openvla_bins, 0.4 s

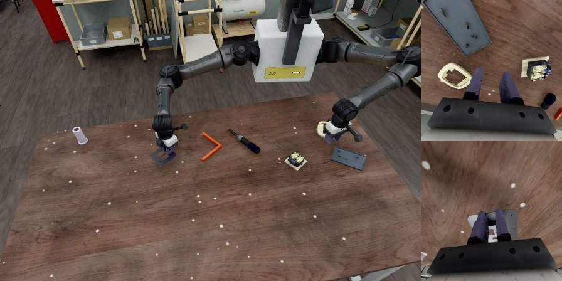R -199 40 1279, 1 66 75, 71 53 -47, 17. L 557 -10 1239, 5 65 76, -92 32 -22, 35. Base. Camera 1824, -2 -66 -75

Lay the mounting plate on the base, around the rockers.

196 125 125 128 129 128 0 167 109 127 127 144 149 95 128 128 128
